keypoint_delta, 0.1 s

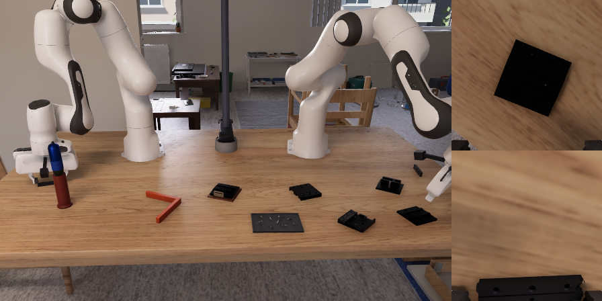R -645 609 1208, -5 100 -2, -95 -6 -31, 80. L 610 522 946, -23 94 25, 73 0 68, 80. Camera 631, 0 38 92, 100 0 0

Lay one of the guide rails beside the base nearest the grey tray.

R500502500 L500500500
